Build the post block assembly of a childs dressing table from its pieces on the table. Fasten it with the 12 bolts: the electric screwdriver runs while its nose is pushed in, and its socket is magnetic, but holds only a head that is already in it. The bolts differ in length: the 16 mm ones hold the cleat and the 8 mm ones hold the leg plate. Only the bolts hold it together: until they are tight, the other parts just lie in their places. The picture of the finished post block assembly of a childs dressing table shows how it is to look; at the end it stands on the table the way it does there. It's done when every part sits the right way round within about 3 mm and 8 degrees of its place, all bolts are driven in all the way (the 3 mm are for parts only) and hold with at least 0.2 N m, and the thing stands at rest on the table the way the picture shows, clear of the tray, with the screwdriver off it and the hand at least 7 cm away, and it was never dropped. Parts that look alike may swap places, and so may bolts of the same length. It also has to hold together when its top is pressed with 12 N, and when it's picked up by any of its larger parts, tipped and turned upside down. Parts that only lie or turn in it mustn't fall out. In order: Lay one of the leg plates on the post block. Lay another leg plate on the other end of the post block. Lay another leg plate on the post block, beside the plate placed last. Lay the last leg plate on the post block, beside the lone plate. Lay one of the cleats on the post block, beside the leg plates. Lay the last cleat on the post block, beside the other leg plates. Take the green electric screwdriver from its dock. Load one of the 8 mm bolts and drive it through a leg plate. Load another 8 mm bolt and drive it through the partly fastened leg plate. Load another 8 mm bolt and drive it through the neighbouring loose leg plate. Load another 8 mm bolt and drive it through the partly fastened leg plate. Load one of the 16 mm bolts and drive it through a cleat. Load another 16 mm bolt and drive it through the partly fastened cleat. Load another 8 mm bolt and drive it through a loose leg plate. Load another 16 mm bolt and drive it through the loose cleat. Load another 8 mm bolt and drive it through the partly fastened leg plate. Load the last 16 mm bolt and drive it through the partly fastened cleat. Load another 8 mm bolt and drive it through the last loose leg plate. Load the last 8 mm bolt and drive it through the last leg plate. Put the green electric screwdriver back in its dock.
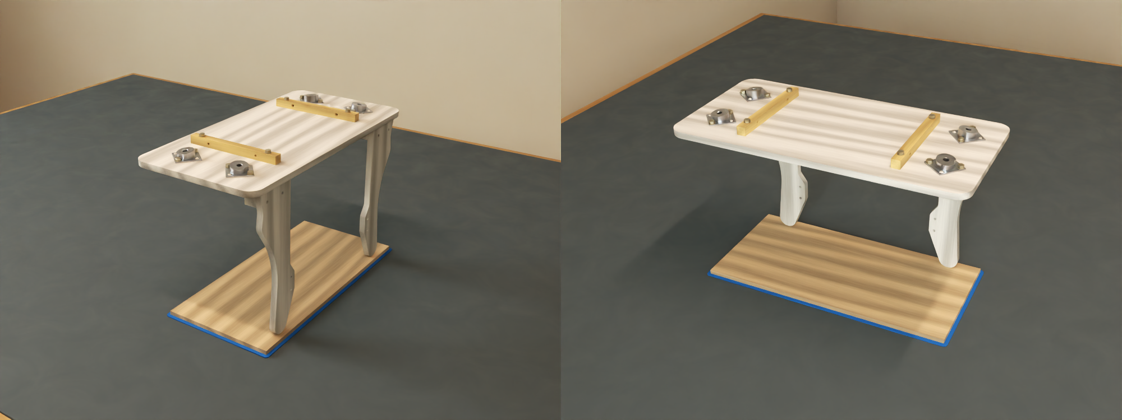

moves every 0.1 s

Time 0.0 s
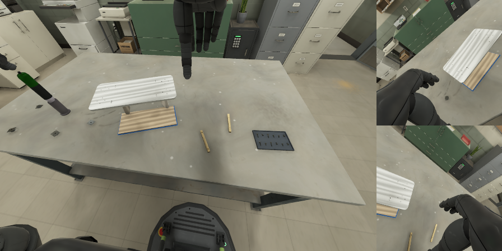C552 R501530317499600499512501599096t515488623i521606624m504606625r487607622l472604602e575500281 L400529301496600501483500401096t515512623i521394624m504394625r487393622l472396602e369523220 E509543

R501499499 L501499499
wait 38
L501498500
R501495499 L501494499
R501487498501500500500e498490498 L501487498501500500500e496496504
R501478497e497481495 L501479497e493489505
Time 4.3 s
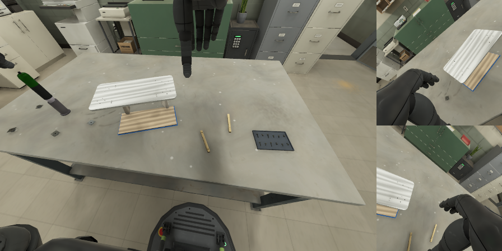C552 R501529317499600499512501599096t515488623i521606624m504606625r487607622l472604602e574500281 L400528302496600501483500401096t515512623i521394624m504394625r487393622l472396602e369523221 E509543

R501471497e497473493 L501471497e492481506
R501469498e497470492 L501468498e494474505
R501467499e497468492 L501467500e494470505
R501468501e497468493 L502467501e494470504
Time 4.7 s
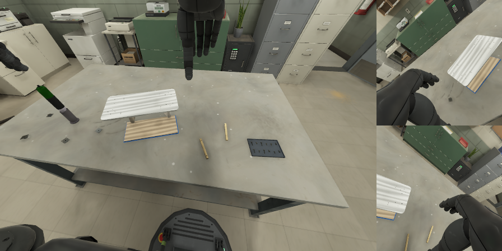C549 R502529323499600500512500599096t515488623i521606624m504606625r487607622l472604602e575502285 L401529308496600502483501401096t515512623i521394624m504394625r487393622l472396602e368526230 E509543

R501472502e498471496 L502471502e494472505
R502478502e499475499 L502476502e494477505
R502485502e500482501 L501484502e494485506
R502493502499500500500 L501492502499500500500
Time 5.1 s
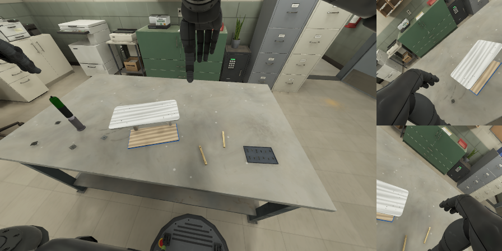C547 R503532329499600499512501599096t515488623i521606624m504606625r487607622l472604602e575504288 L402531314496600502483501401096t515512623i521394624m504394625r487393622l472396602e368529237 E509543

R501499501 Le497500505
L502500501
hold
hold
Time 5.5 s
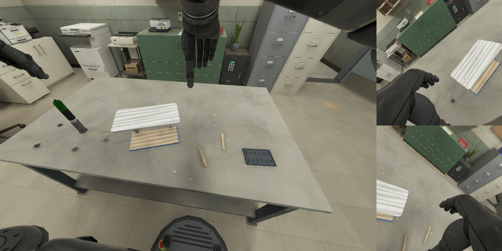C546 R503534330499600498512502599096t515488623i521606624m504606625r487607622l472604602e575506289 L403533315496600501483500401096t515512623i521394624m504394625r487393622l472396602e367531239 E509543

hold
hold
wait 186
Lm500501500
Li498500500m500515500r500508501l500501501
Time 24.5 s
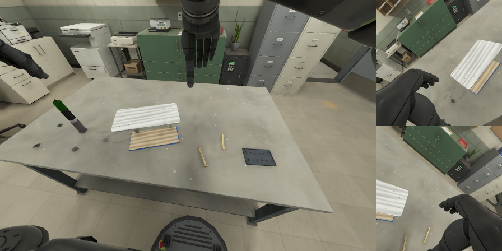C546 R503534330499600499512501599096t515488623i521606624m504606625r487607622l472604602e575506289 L403533315496600501483500401096t515512623i521394624m504395625r487393622l472396602e367531239 E509543

Li496500500m500547485r500538496l502520507
Li495500500m501554465r502562471l505552498
Lm502539454r503552451l507561471
Li498500500m502516466r503524452l505539452
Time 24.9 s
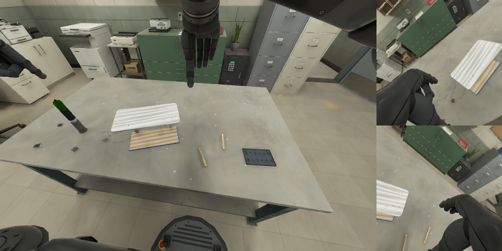C546 R503534330499600499512501599096t515488623i521606624m504606625r487607622l472604602e575506289 L403533315496600501483500401072t515512623i516396624m505454584r490459583l478458587e367531239 E509543

Lr501504474l502512465
Ll500499484
hold
Lm500500499r500500499l500499497
Ri499500500m500495500r500499500
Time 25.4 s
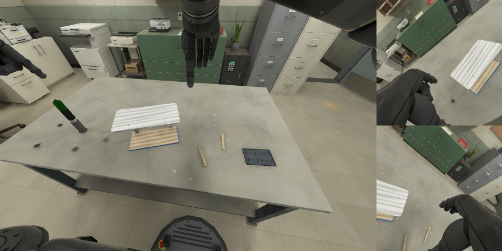C546 R503534330499600499512501599096t515488623i521606624m504606625r487607622l472604602e575506289 L403533315496600501483500401072t515512623i515394624m506456575r490460567l478461561e367531239 E509543

Ri497500500m500471496r500482501l500495503
Ri495500500m501447477r501452490l503467506
Rm502449460r502439461l507440489
Ri497500500m502471456r502458450l507444459
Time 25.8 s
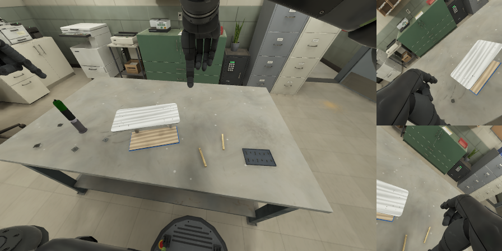C546 R503534330499600499512501599075t515488623i517604624m505553602r488555608l476566607e575506289 L403533315496600501483500401072t515512623i515394624m506456574r490460566l478461560e367531239 E509543

Rl502473455
Rm500499490r501498482l501496474
Rm500499497
Rr500500498l501500498
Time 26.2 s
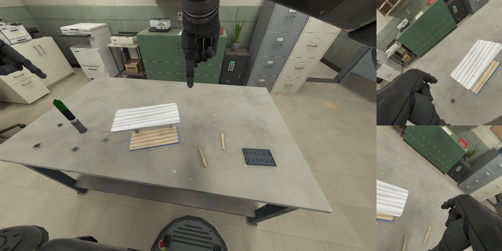C546 R503534330499600499512501599071t515488623i515605624m506544575r490540568l479539563e575506289 L403533315496600501483500401072t515512623i515394624m506456574r490460566l478461560e367531239 E509543

Rr500500498
R500500499500500501500l500500498
R498501498498500504500l500500498
R496503496496500507500
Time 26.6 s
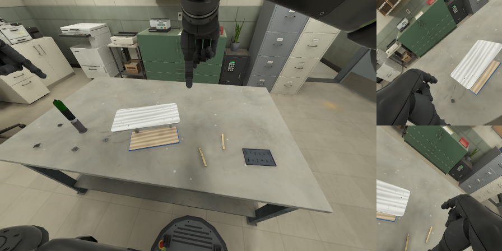C546 R503534329496600497512503599071t515488623i515605624m506543574r490540567l479539561e575506289 L403533315496600501483500401072t515512623i515394624m506456574r490460566l478461560e367531239 E509543

R494505495495500510500l500500499e504504502
R490506492493500512500
R487506489490500516500e508505501
R484506486488501519500e510507501
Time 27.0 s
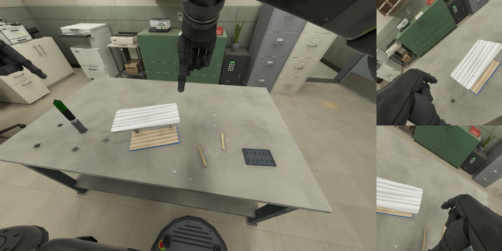C546 R497536326478597486510516598071t515488623i515605624m506543574r490540566l479539560e578509290 L403533315496600501483500401072t515512623i515394624m506456574r490460566l478461560e367531239 E509543

R483504483485502522500e512508501
R481501480483503525500e513511502
R480496478479504528500e515512502
R479491476476506530500e517514501
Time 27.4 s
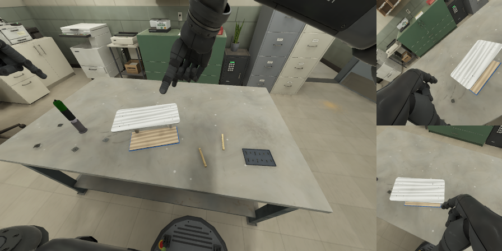C546 R488535317447578467505542590071t515488623i515605624m506543574r490540566l479539560e583512290 L403534315496600501483500401072t515512623i515394624m506456574r490460566l478461560e367531239 E509543

R480483475473507532500e517515501
R483476476469509533500e519517500
R486468478465511534500e520518499
R491461482461512534500e520519499
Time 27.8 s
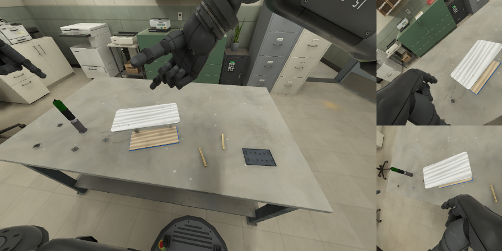C546 R480521308416528453489575565071t515488623i515605624m506543574r490540566l479539560e591518290 L403533315496600501483500401072t515512623i515394624m506456574r490460566l478461560e367531239 E509543

R497454489457513534500e521520498
R505448496453514535500e522520496
R513448506449514534500e523522495
R522448515445514533500
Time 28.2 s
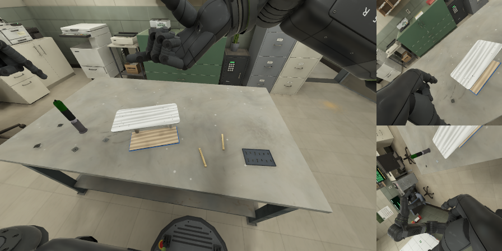C546 R483499311411462474457589514071t515488623i515605624m506543574r490540566l479539560e600527289 L403534315497600501483500401072t515512623i515394624m506456574r490460566l478461560e367532239 E509543

R530451525443513532500e522523492
R537460534439511532500e522523491
R543470541437510532500
R547481545437508530500
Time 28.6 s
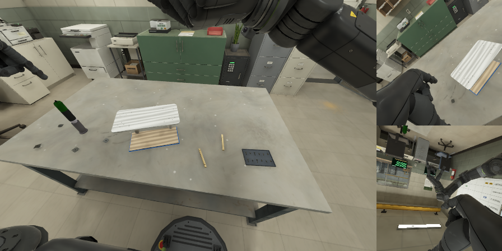C546 R499485329436431535423552462071t515488623i515605624m506543574r490540566l479539560e608535285 L403534315496600501483500401072t515512623i515394624m506456574r490460566l478461560e367532239 E509543

R549496547436507529500
R550508547435505529500
R550522545435505530500
R550534542436505529500
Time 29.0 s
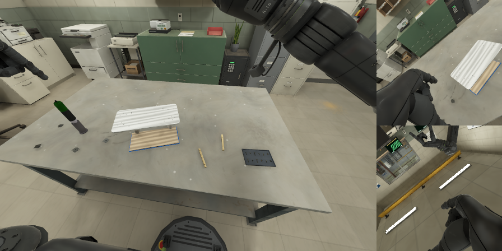C546 R520494350462469587414477454071t515488623i515605624m506543574r490540566l479539560e616543280 L402534315496600501483500401072t515512623i515394624m506456574r490460566l478461560e367532239 E509543

R551546537437507528500e519517481
R555555532437510528500
R559562524439513525500e519519478
R563561516446516521500
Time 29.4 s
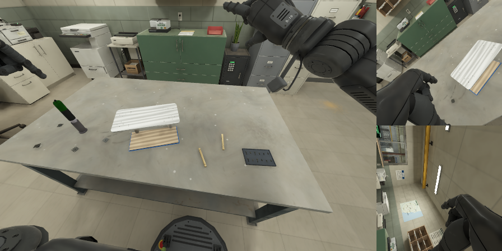C546 R541519359475535590430429508071t515488623i515605624m506543574r490540566l479539560e623548271 L402533315496600501483500401072t515512623i515394624m506456574r490460566l478461560e367531239 E509543

R565561508452518516500e517513474
R566556500458520512500e515510474
R566552493463520507500e514509475
R565548488467520504500
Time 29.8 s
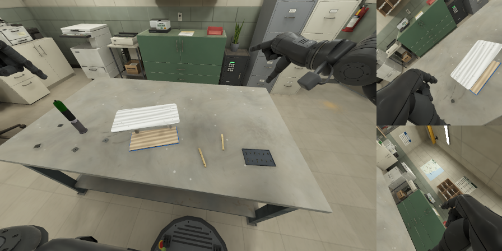C546 R566543356487576563450440562071t515488623i515605624m506543574r490540566l479539560e629553261 L402533315496600501483500401072t515512623i515394624m506456574r490460566l478461560e367531239 E509543

R563541482470518502500e511505476
R559535477473517501500
R553532474475515500500e508503479
R548528472477513500500
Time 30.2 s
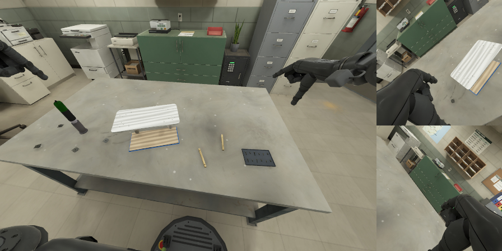C546 R588558345496594534468466589071t515488623i515605624m506543574r490540566l479539560e633555252 L402534315496600501483500401072t515512623i515394624m506456574r490460566l478461560e366532240 E509543

R542523471479511500500e506503483
R536518472482510499500
R530516474484508499500
R525512476486507500500e503500489
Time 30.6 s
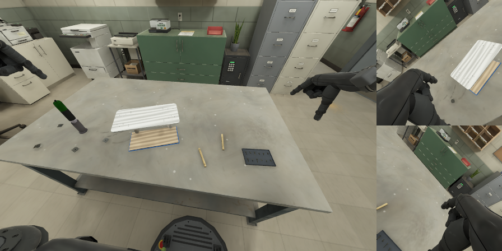C546 R601564332499599512480489597071t515488623i515605624m506543574r490540566l479539560e636555245 L402533315496600501483500401072t515512623i515394624m506456574r490460566l478461560e367532239 E509543

R520509478488506500500
R515506483491504500500
R511504488493503500500
R507503492
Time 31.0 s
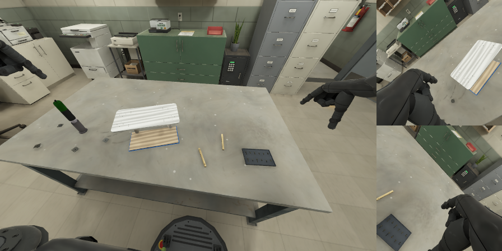C546 R606566325499600501485499599071t515488623i515605624m506543574r490540566l479539560e637555241 L402533315496600501483500401072t515512623i515394624m506456574r490460566l478461560e367532240 E509543

R504502496498501500500
hold
R500499501
hold
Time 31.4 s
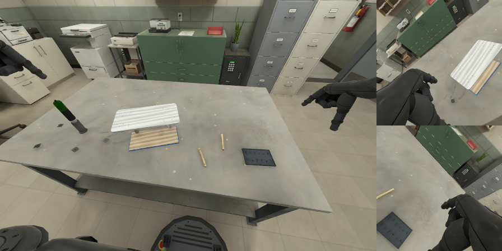C546 R607567324499600499486501599071t515488623i515605624m506543574r490540566l479539560e637554240 L402533315496600501483500401072t515512623i515394624m506456574r490460566l478461560e367532240 E509543

hold
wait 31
L499502502
L497507504500501500500t500492502i500508502m500500499r500500499l501500499
L493517508500502500500t500482504i500518504m500500497r500500497l501500497
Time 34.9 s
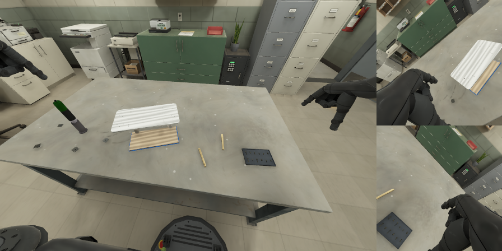C546 R607566324499600499486501599071t515488623i515605624m506543574r490540566l479539560e637554240 L402535316496600501483500401069t515511624i515397625m506456574r490460566l479461560e366533240 E509543

L489529513499503499500t501466503i501533503m500500497e497516497
L485539517499505499500t501469501i501529501m500500497r500500497l501500497
L482545519499505499500t501472497i501527497m500500497r500500497l501500498
L481547520499505499500t501489497i501510498m500500497r500500497l500500498
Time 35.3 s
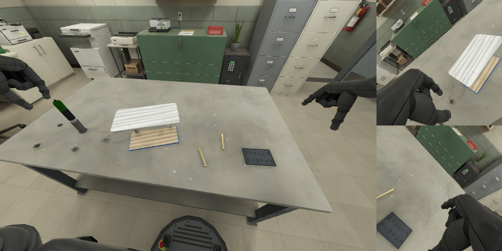C546 R607566324499600499486501599071t515488623i515605624m506543574r490540566l479539560e637554240 L396548321498600500477499403014t516474626i516433627m506456570r490460562l479460556e365537237 E509543

L481548521499505499500t499525498i499474498m500500503r500500502l500500502
L481548522499505499500t499527499i499473499m500500506r500500505l500501504
L481549522499505499500t499516500i499485499m500500504r500499504l500500503
L481549522499506499500t499507499i499496498m500500502r500500502l500500502
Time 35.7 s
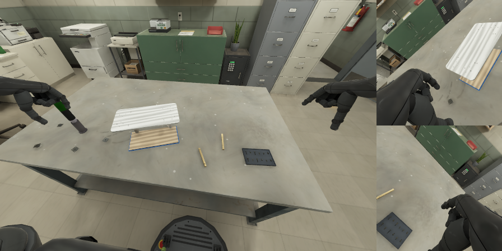C546 R607566324499600499486501599071t515488623i515605624m506543574r490540566l479539560e637554240 L389567330500600498470498405044t515493624i516413625m506456574r490460565l479461559e365538237 E509543

L482549521500506499500t499502499r500500501
L482549521500505499500t499502499
L481549521499505499500
L481548521499505499500
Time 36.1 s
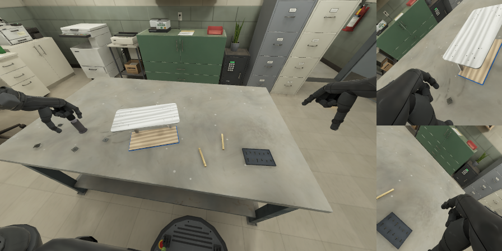C546 R607566324499600499486501599071t515488623i515605624m506543574r490540566l479539560e637554240 L381587338501600497463497407046t514495624i515411624m506457574r491460566l479461560e365542243 E509543

L481548521499505499500
L481548521500505499500
L481549521499505499500
L481548521499505499500
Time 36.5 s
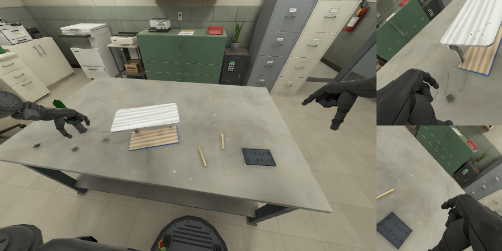C546 R607566324499600499486501599071t515488623i515605624m506543574r490540566l479539560e637554240 L374606346503600495456497410046t514496624i515411624m506457574r491460566l479461560e366549254 E509543

R501500500 L482549521499505499500
L483548519500505499500
L485547516500505499500
L488542513500504500500
